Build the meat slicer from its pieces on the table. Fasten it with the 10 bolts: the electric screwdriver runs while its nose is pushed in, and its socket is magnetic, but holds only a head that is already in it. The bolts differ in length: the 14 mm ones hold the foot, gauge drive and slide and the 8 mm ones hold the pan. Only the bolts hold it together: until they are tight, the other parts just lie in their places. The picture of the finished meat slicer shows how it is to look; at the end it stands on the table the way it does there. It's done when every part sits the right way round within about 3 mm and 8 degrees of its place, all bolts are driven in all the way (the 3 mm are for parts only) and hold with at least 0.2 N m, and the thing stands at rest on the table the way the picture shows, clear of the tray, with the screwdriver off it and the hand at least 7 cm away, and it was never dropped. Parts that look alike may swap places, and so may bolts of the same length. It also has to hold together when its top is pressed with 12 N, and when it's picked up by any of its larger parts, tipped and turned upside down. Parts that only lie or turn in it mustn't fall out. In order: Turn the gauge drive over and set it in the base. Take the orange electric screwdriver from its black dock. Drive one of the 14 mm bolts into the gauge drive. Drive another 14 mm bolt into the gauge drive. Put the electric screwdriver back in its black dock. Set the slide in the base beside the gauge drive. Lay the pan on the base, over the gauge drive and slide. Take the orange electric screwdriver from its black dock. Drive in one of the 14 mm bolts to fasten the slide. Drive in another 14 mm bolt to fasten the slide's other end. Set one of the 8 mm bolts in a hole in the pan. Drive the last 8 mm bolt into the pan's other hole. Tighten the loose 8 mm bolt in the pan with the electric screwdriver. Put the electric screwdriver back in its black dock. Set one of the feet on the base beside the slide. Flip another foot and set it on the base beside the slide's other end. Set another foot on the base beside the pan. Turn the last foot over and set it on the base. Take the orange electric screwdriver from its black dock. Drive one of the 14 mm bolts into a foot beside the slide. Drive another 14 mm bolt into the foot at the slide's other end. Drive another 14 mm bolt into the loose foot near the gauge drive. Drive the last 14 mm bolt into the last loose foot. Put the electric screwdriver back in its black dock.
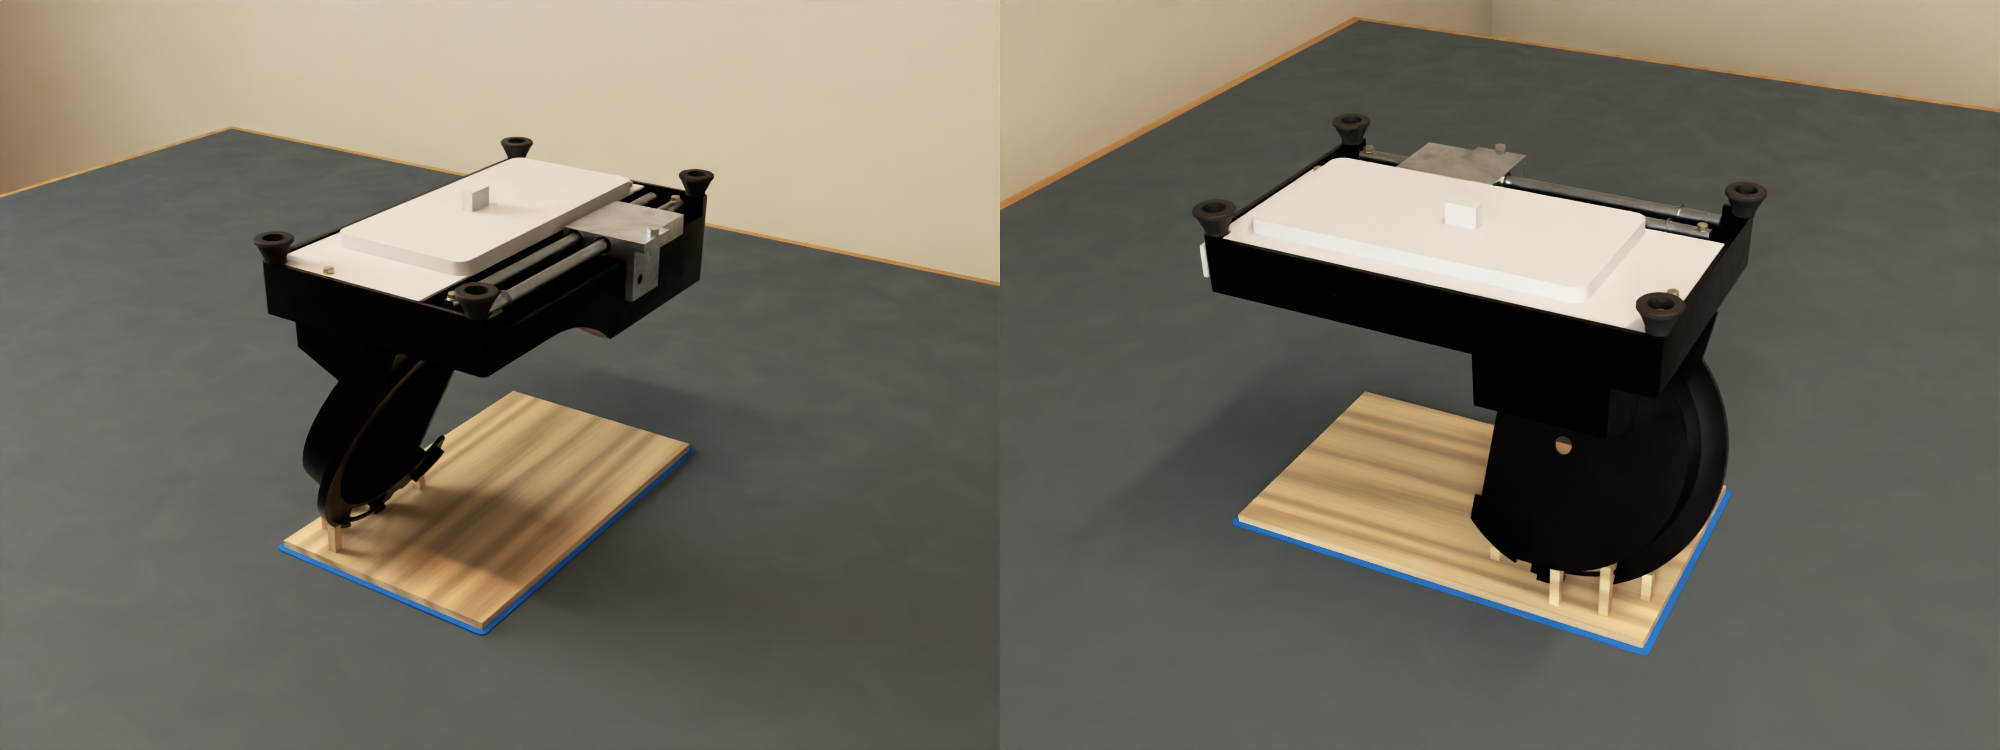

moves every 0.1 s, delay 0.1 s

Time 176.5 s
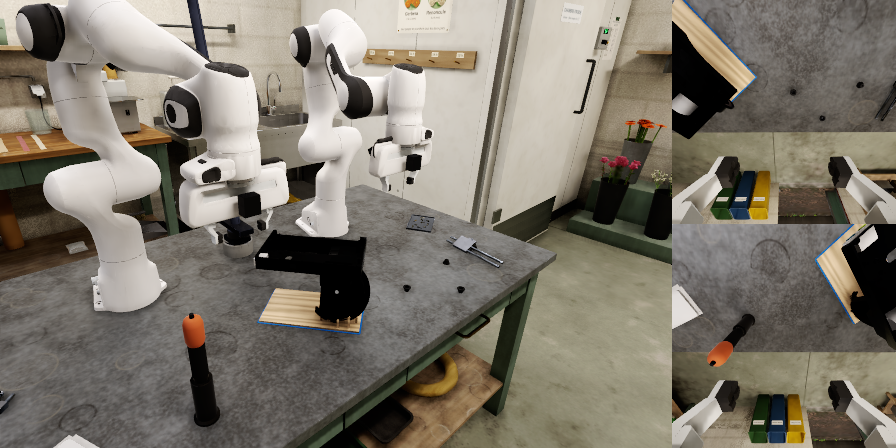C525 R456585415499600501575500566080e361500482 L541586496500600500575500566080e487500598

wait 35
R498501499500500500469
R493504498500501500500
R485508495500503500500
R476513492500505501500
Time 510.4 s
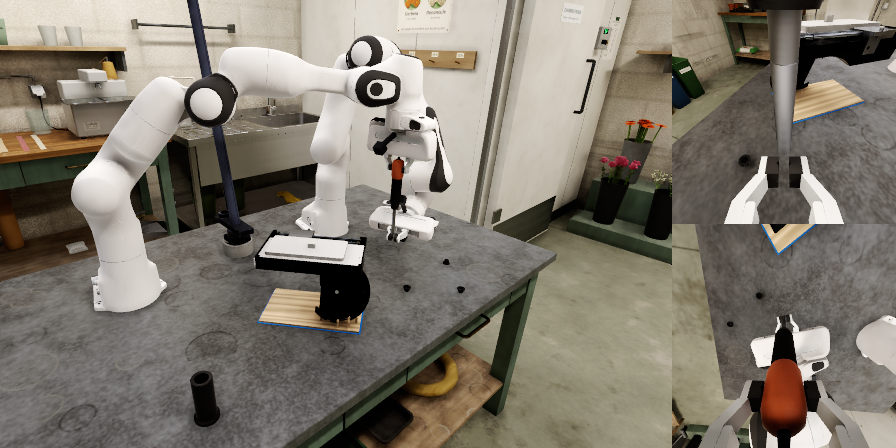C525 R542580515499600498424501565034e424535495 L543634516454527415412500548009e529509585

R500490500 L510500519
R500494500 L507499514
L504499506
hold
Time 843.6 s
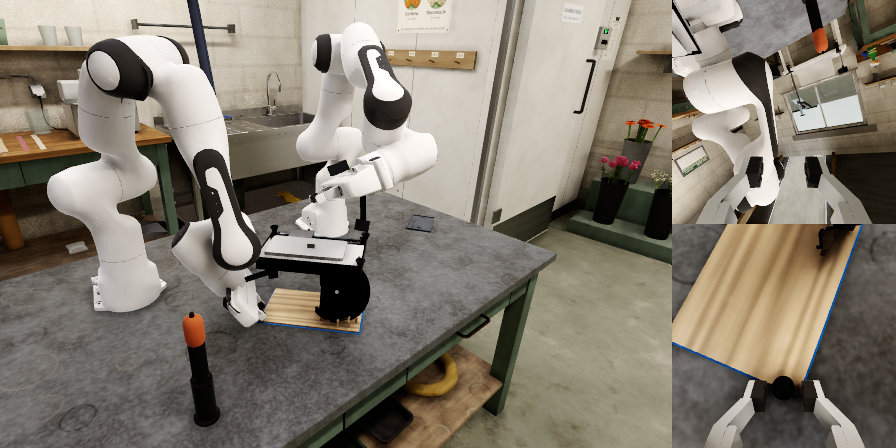C525 R454661459557581514524500403022e400513463 L488575441412529463528468409037e507508565

R500500500500500500492
hold
R500500500500500500493
hold
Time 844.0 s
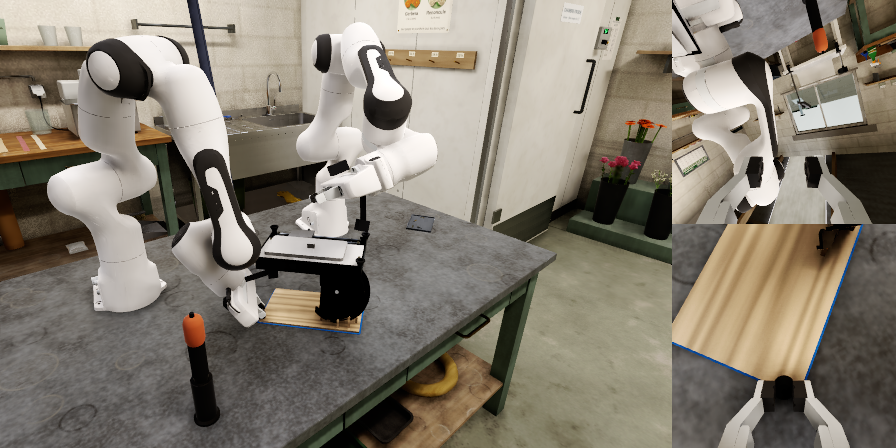C525 R454660459557581514524500403014e400513463 L488575441412529463528468409037e507508565

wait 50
R500500500
hold
R497499499
R494499497
R491499495
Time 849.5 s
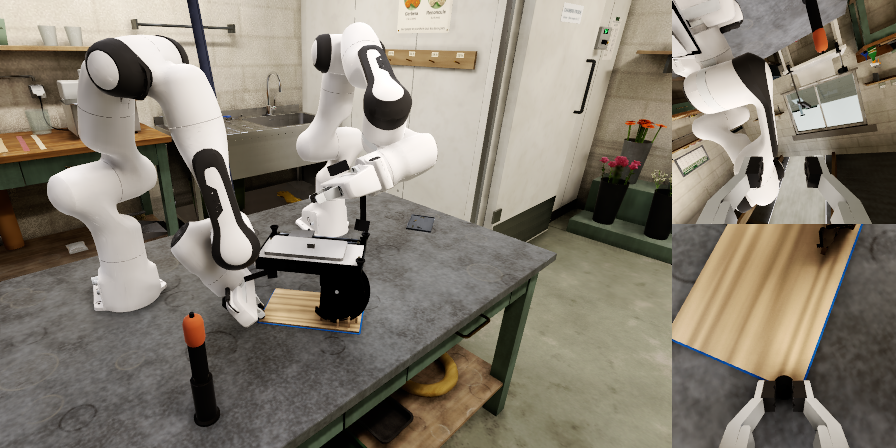C525 R453660458557581514524500403014e400513463 L488575441412529463528468409037e507508565

R489499494
R487499494
R485499494
R483500492
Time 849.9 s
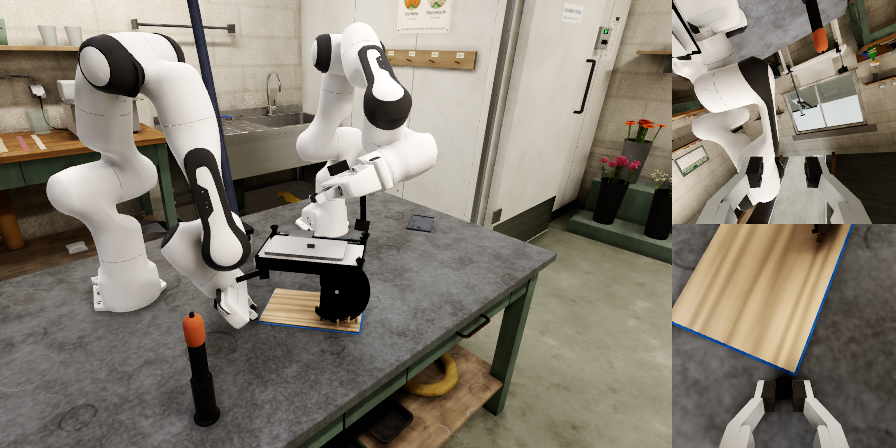C525 R447660456557581514524500403014e397511463 L488575441412529463528468409037e507508565

R482499491
R480499491
R478499490
R478497489
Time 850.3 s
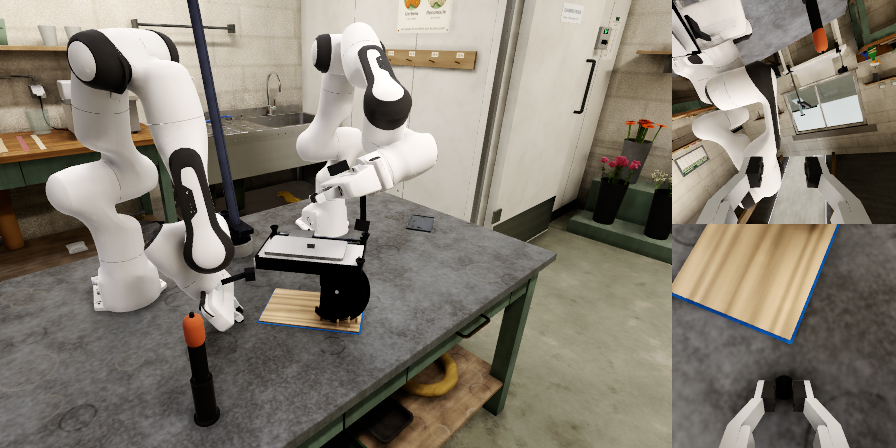C525 R439660452557581514524500403014e393510462 L488575441412529463528468409037e507508565

R479493489
R479491489
R478491489
R480492491
